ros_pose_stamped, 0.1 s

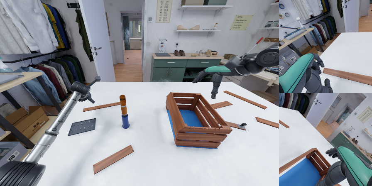R 555 -305 1053, 16 5 -99, 95 26 17, 96, tips 15 -12 123, 21 106 124, 4 106 125, -13 107 122, -28 104 102. L 678 336 888, 32 -7 -95, -56 -82 -13, 23, tips 16 -21 106, 17 -73 107, 6 -43 73, -10 -40 65, -21 -39 59. Base. Head 0 23. Camera 170 0 1273, 84 0 -54, 0 -100 0
right_pose: {position: {x: 0.5554, y: -0.3052, z: 1.0530}, orientation: {x: 0.606, y: 0.791, z: 0.067, w: 0.050}}
right_gripper: {position: 0.0960}
right_thumb: {thumb_x: 0.0150, thumb_y: -0.0120, thumb_z: 0.1231}
right_index: {index_x: 0.0211, index_y: 0.1057, index_z: 0.1242}
right_middle: {middle_x: 0.0040, middle_y: 0.1062, middle_z: 0.1253}
right_ring: {ring_x: -0.0125, ring_y: 0.1067, ring_z: 0.1216}
right_little: {little_x: -0.0282, little_y: 0.1044, little_z: 0.1022}
left_pose: {position: {x: 0.6784, y: 0.3365, z: 0.8876}, orientation: {x: -0.939, y: 0.303, z: -0.164, w: 0.016}}
left_gripper: {position: 0.0225}
left_thumb: {thumb_x: 0.0163, thumb_y: -0.0206, thumb_z: 0.1062}
left_index: {index_x: 0.0166, index_y: -0.0731, index_z: 0.1067}
left_middle: {middle_x: 0.0064, middle_y: -0.0431, middle_z: 0.0733}
left_ring: {ring_x: -0.0097, ring_y: -0.0400, ring_z: 0.0653}
left_little: {little_x: -0.0215, little_y: -0.0392, little_z: 0.0590}
base: {forward: 0.0000, left: 0.0000, turn_left: 0.000}
head: {pan: 0.000, tilt: 0.400}

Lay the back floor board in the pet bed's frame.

right_pose: {position: {x: 0.5554, y: -0.3051, z: 1.0530}, orientation: {x: 0.606, y: 0.791, z: 0.068, w: 0.049}}
right_thumb: {thumb_x: 0.0149, thumb_y: -0.0119, thumb_z: 0.1231}
right_index: {index_x: 0.0211, index_y: 0.1056, index_z: 0.1243}
right_middle: {middle_x: 0.0039, middle_y: 0.1062, middle_z: 0.1253}
right_ring: {ring_x: -0.0126, ring_y: 0.1067, ring_z: 0.1216}
right_little: {little_x: -0.0282, little_y: 0.1043, little_z: 0.1022}
left_pose: {position: {x: 0.6881, y: 0.3004, z: 0.8652}, orientation: {x: -0.961, y: 0.250, z: -0.120, w: -0.013}}
left_gripper: {position: 0.0167}
left_thumb: {thumb_x: 0.0168, thumb_y: -0.0227, thumb_z: 0.1057}
left_index: {index_x: 0.0167, index_y: -0.0713, index_z: 0.1069}
left_middle: {middle_x: 0.0064, middle_y: -0.0431, middle_z: 0.0727}
left_ring: {ring_x: -0.0098, ring_y: -0.0400, ring_z: 0.0637}
left_little: {little_x: -0.0209, little_y: -0.0391, little_z: 0.0579}
